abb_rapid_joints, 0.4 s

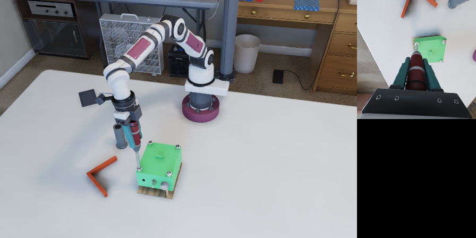R joints 18 36 63 -22 97 -129, 467 -123 1016, 3 11 -99, -98 18 -1, 34. Camera 1150 214 1787, -71 -20 -68, -24 97 -3
MoveAbsJ [18.2,36.3,63.2,-22.4,96.6,-128.6], vmax, fine, tool0;
g_MoveTo 34.0;

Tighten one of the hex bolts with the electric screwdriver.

MoveAbsJ [18.2,36.2,63.7,-22.0,96.4,-128.5], vmax, fine, tool0;
g_MoveTo 24.0;
